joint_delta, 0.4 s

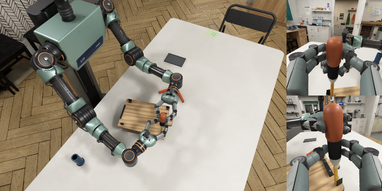R joints 42 13 47 99 -88 -2, 657 -138 207, 19 98 -2, 98 -19 1, 22, tips 0 -19 145, 12 20 146, -12 20 146. L joints 43 -14 52 78 -72 6, 658 -127 254, 16 -99 0, -99 -16 0, 27, tips 0 22 145, 12 -22 146, -12 -22 146. Torso joints 671. Base. Camera 829 -524 1088, -32 46 -83, 86 51 -5

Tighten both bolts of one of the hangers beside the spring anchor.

R501500500501499500485t500531483i500475489m500473489 L500500499500499500485t500467483i500527488m500526490 B500500500
